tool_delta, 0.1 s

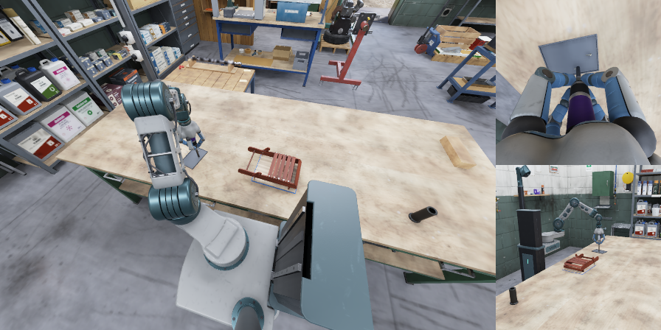R -292 663 617, 0 100 2, 99 -1 12, 20, tips 0 -19 155, 19 0 155, 0 20 155, -19 0 154. Base. Head -75 54. Camera 773, 0 81 59, 100 0 0

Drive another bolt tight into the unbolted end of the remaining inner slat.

R500501501501500462485t501524486i461493470m505466477r532492478 B500500500
